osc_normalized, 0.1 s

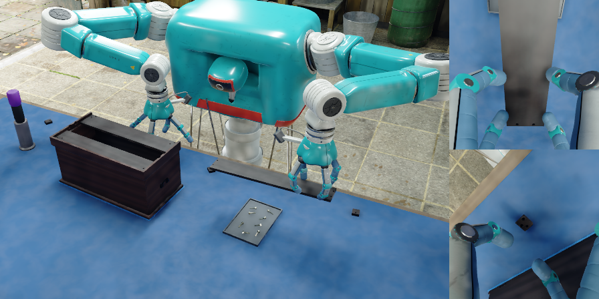R 292 -137 74, 0 -1 -100, 100 6 0, 32, tips 0 -24 112, 96 0 108, 0 22 111, -96 0 109. L 433 359 162, 5 1 -100, -70 -72 -4, 63, tips 0 40 123, 35 0 123, 0 -36 123, -41 0 123. Base. Camera 1286 547 837, -75 -36 -56, -43 90 0

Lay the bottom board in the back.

[-0.001, 0.001, -0.066, -0.005, -0.001, -0.024, 0.53, 0.000, 0.000, 0.000, 0.000, 0.000, 0.000, 0.000, 0.000, 0.000, 0.000, 0.000, 0.000, 0.010, -0.140, 0.035, 0.004, -0.006, -0.006, 0.23, 0.000, 0.000, 0.000, 0.000, 0.000, 0.000, 0.000, 0.000, 0.000, 0.000, 0.000, 0.000, 0.000, 0.000, 0.000]
